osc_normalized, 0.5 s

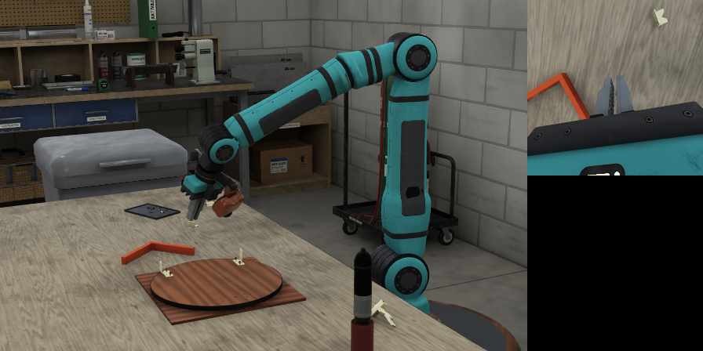R 592 -172 73, 21 -37 -90, -90 -43 -4, 6. Camera 1220 1724 644, -39 -89 -23, -91 41 -2

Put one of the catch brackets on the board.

[-0.261, -0.503, -0.095, -0.114, -0.014, 0.256, 0.85]
